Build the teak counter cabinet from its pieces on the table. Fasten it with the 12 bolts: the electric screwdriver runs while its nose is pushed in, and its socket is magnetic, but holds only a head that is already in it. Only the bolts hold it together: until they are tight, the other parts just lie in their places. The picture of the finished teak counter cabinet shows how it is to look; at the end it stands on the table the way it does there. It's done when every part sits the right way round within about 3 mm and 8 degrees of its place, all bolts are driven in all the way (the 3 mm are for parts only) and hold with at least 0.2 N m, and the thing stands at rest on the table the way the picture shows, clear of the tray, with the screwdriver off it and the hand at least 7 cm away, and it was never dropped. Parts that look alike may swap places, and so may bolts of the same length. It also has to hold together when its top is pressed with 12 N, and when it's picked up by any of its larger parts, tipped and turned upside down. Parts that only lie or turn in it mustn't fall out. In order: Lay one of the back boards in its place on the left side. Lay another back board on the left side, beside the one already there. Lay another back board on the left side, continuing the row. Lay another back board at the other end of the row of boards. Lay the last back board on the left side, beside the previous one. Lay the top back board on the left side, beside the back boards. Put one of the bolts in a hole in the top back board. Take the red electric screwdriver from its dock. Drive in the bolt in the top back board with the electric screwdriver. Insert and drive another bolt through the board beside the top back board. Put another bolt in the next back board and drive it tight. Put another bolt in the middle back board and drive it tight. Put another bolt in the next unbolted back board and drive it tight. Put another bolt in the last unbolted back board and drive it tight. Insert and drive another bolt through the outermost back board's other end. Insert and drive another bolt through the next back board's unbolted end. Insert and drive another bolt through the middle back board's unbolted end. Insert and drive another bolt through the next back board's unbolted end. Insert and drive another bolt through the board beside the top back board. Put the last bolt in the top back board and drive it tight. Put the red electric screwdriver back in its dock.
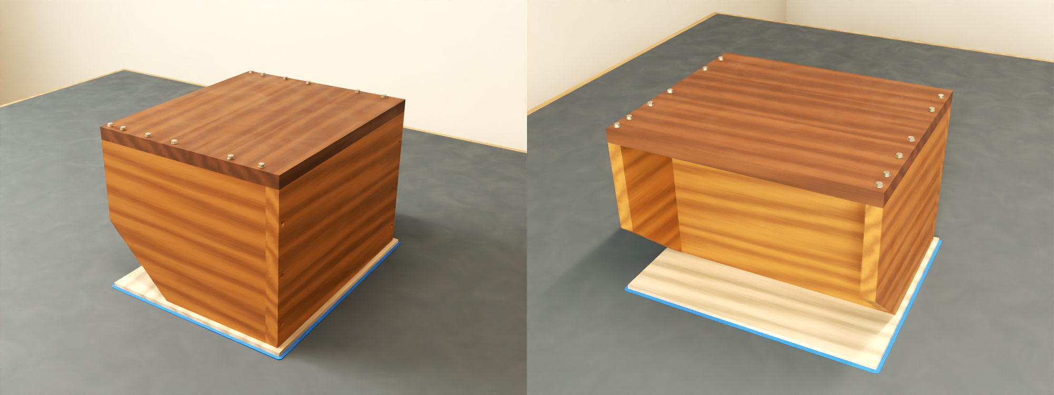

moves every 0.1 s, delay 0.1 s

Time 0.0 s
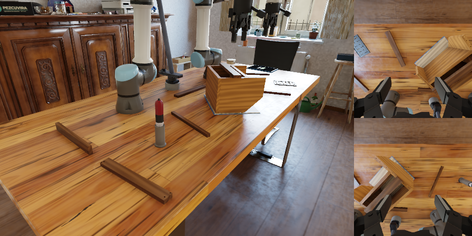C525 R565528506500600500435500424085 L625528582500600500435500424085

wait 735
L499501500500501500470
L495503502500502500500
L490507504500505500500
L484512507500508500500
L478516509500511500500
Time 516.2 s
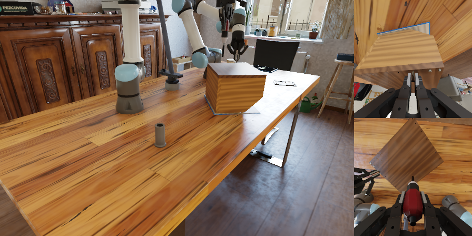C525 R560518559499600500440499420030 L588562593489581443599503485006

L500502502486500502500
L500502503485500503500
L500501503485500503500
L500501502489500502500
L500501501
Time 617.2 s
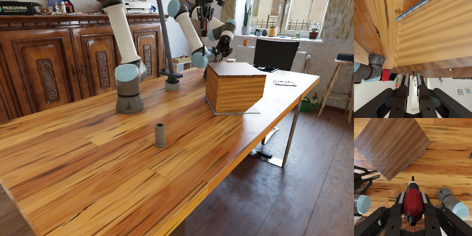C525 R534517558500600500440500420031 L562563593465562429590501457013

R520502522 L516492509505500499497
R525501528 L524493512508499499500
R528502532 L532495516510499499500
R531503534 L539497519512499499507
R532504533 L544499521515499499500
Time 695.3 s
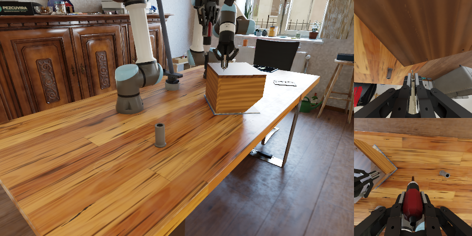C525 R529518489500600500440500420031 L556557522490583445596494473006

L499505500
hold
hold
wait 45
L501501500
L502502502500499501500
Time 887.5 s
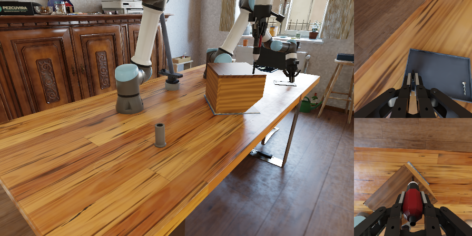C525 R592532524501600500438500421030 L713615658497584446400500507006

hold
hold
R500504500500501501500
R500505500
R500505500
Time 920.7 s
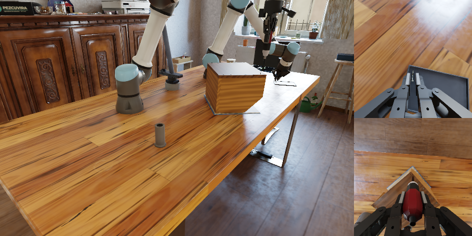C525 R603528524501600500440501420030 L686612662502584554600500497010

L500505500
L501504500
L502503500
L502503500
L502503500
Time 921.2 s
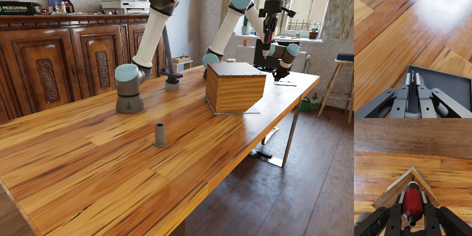C525 R603528524501600500440501420030 L686614662502584554600500497010

L501503499
L501503499
L500500500
hold
hold
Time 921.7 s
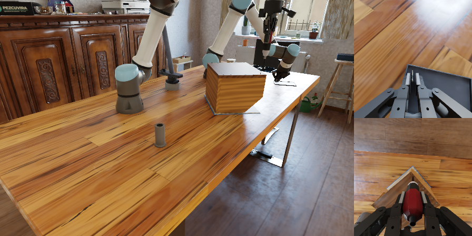C525 R603528524501600500440501420030 L687614662502584554600500497010

hold
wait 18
L500500500500500500490
hold
hold
hold
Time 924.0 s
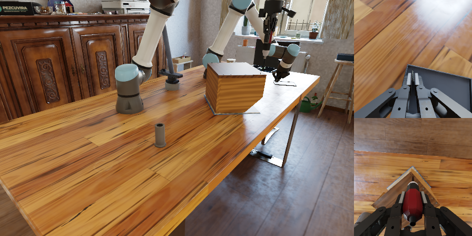C525 R603528524501600500440501420030 L686615662502584554600500497006

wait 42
R499499500
R497500501
R495500501
R495500502
R497499501
hold
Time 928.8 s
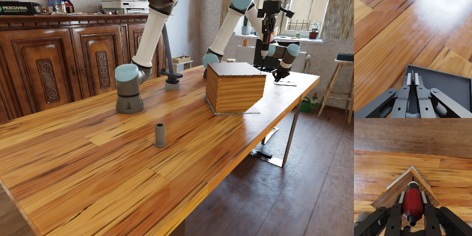C525 R602528524501600500440501420030 L686615662502584554600500497006

hold
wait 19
R500500500
R500502500
R500504500
R500505500
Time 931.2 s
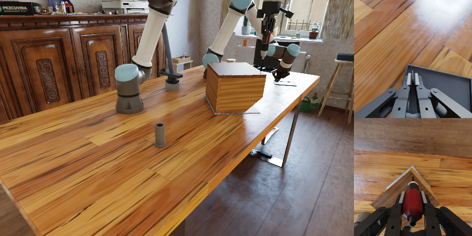C525 R601529524501600500440501420030 L686615662502584554600500497006

R500505500
R499505500
R500506500
R500504500
R500504500
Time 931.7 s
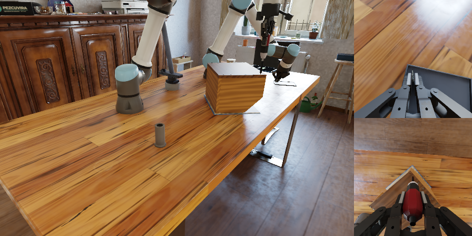C525 R601531524501600500440501420030 L686615662502584554600500497006

hold
hold
R500504500
hold
R500504500500501500500
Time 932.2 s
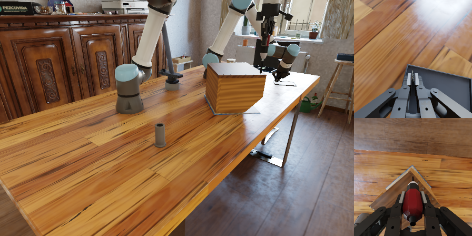C525 R601531524501600500440501420030 L686615662502584554600500497006

R500505500
hold
R500504500
hold
R500504500
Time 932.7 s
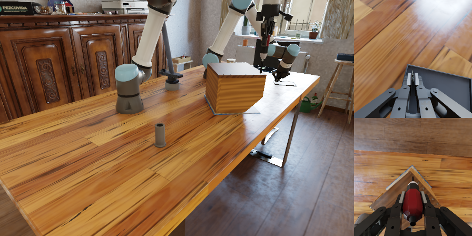C525 R601531524501600500440501420030 L686615662502584554600500497006

hold
hold
R500505500
hold
R500504500
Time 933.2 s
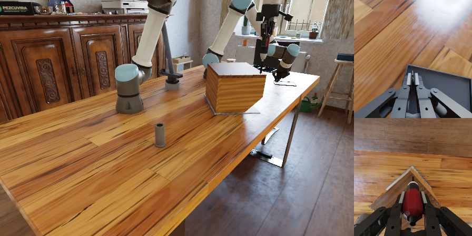C525 R601532524501600500440501420030 L686615662502584554600500497006

hold
hold
R500505500
hold
R500504500500501501500
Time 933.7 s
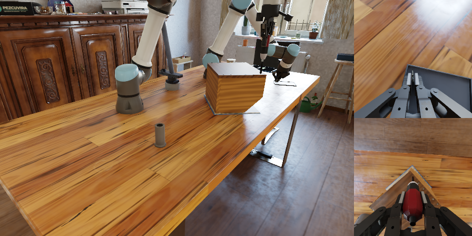C525 R601532524501600500440501420030 L686615662502584554600500497006

R500504500
hold
hold
R500505500
hold
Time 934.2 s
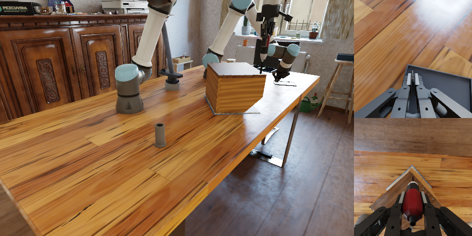C525 R601532524501600500439501421030 L686615662502584554600500497006

hold
R499505500500500500500
hold
R500504500
hold
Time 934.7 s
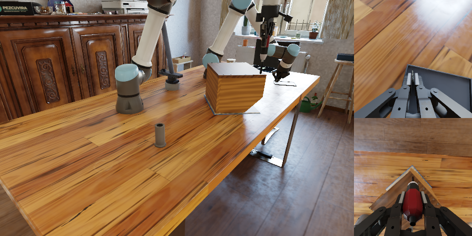C525 R601532524501600500439501421030 L686615662502584554600500497006

hold
R500505500
hold
hold
hold
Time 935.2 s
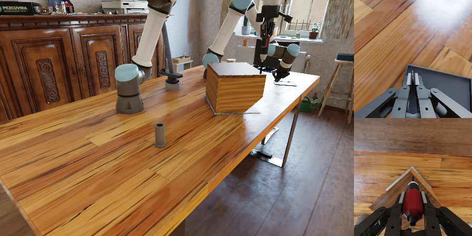C525 R601533524501600500439501421030 L686615662502584554600500497006

hold
R500505500
hold
R500504500500501500500
hold
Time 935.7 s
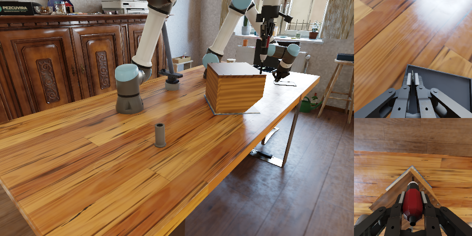C525 R601533524501600500439501421030 L686615662502584554600500497006

R500504500
R500505500
R500499500
hold
hold
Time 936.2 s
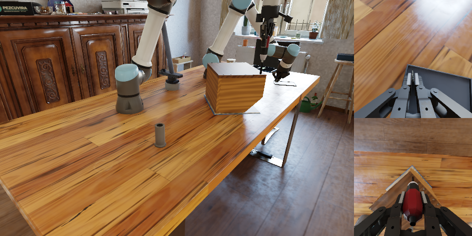C525 R601532524501600500439501421031 L686615662502584554600500497006

hold
hold
R500502500
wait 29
R500501500 L500498500
R500499500500499500500 L500495500
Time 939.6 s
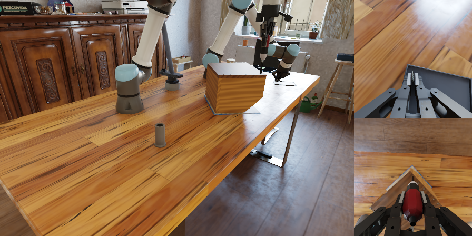C525 R601532524501600500438501421031 L686615662502584554600500497006

R500495500 L498491497500501501500
R500490499 L495489493499502502500
R497485495 L491486487498503504500
R493484490 L488483480497505506500
R489483483 L484481471496507509500
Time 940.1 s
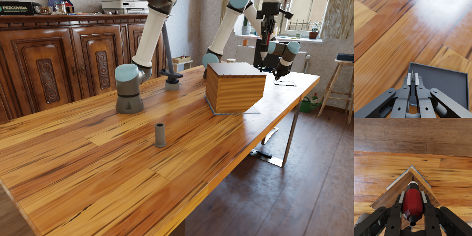C525 R601530524501600500439501421031 L685611660502585553600501495006

R484483478 L480482463495508511500
R479485471 L478483459495509512500
R475488466 L478482457494510513500
R474491463500499501500 L477482457494510513500
R476492464 L475483457493509512500
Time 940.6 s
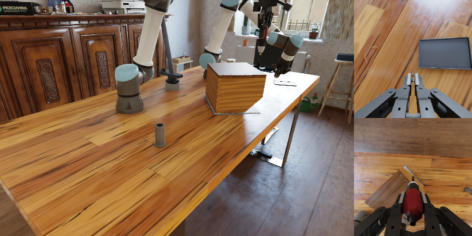C525 R591521510502600500439501421031 L674600640493588546595520477006

R479492466 L474483457493510512500
R483493473 L475483459493510512500
R486495481500499500500 L475484459492510512500
R489496486 L475484458492510511500
R494497492 L475484458491510511500
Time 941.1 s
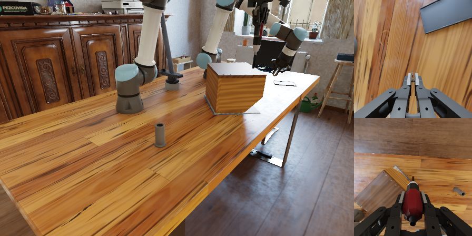C525 R581518495501600500440501420031 L660591617482591538583534456006

L476483457491510511500
R500499500 L477483457491510511500
L476483457491511510500
L476483458490511510500
L476483458490510510500
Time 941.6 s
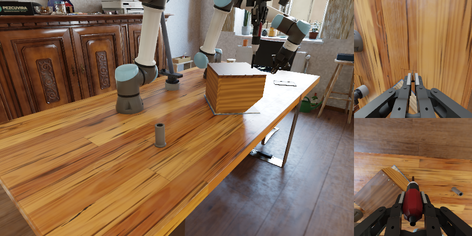C525 R579517493501600500440501420031 L647582595472592528566540436006

L476483458490510510500
L478484460490510509500
L478483459489511508500
L478483458489510508500
L477482457488510508500
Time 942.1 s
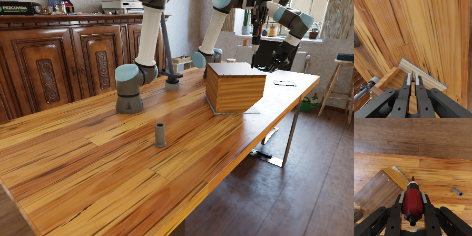C525 R579518493501600500440501420031 L634572573463591518544535418006

L476482457488510508500
L476483457488510507500
L476485457488510507500
L476485458488510507500
L476484460488510506500
